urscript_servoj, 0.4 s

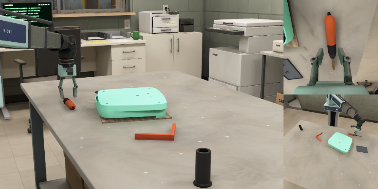R joints -49 79 112 112 -1 -80 -36, 487 503 51, -1 0 -100, -100 8 1, 45. Torso joints 675. Base. Camera 43 -1250 473, 40 88 -23, 91 -42 -1
servoj([-0.8590, 1.3845, 0.112, 0.112, -0.0104, -1.3879, -0.6357])
rq_move(136)
set_torso([0.675])
set_base([0.000, 0.000, 0.0000])

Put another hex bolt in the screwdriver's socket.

servoj([-0.8378, 1.4048, 0.126, 0.126, -0.0151, -1.4272, -0.1889])
rq_move(162)
